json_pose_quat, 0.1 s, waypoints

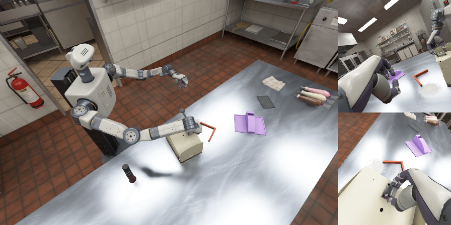R 720 -150 155, -32 13 -94, 80 56 -20, 31, tips 15 23 124, 23 69 125, 5 70 125, -11 43 56, -22 42 51. L 658 200 227, 43 -51 -75, -68 36 -64, 3, tips 17 -34 107, 18 -60 108, 6 -43 74, -10 -40 66, -21 -39 59. Base. Camera 704 -792 1075, -12 65 -75, 99 11 -7
{"right": {"position": [0.720, -0.150, 0.155], "rotation": [0.177, -0.467, -0.866, 0.020], "gripper": 0.031, "thumb": [0.015, 0.023, 0.124], "index": [0.023, 0.069, 0.125], "middle": [0.005, 0.070, 0.125], "ring": [-0.011, 0.043, 0.056], "little": [-0.022, 0.042, 0.051]}, "left": {"position": [0.658, 0.200, 0.227], "rotation": [0.072, -0.446, 0.821, -0.348], "gripper": 0.003, "thumb": [0.017, -0.034, 0.107], "index": [0.018, -0.060, 0.108], "middle": [0.006, -0.043, 0.074], "ring": [-0.010, -0.040, 0.066], "little": [-0.021, -0.039, 0.059]}, "base": [0.000, 0.000, 0.000]}

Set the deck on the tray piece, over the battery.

{"right": {"position": [0.719, -0.150, 0.143], "rotation": [0.182, -0.466, -0.865, 0.022], "gripper": 0.016, "thumb": [0.022, 0.068, 0.103], "index": [0.021, 0.047, 0.117], "middle": [0.005, 0.049, 0.117], "ring": [-0.011, 0.044, 0.055], "little": [-0.022, 0.041, 0.051]}, "left": {"rotation": [0.073, -0.448, 0.820, -0.348], "gripper": 0.004, "thumb": [0.017, -0.033, 0.107]}}
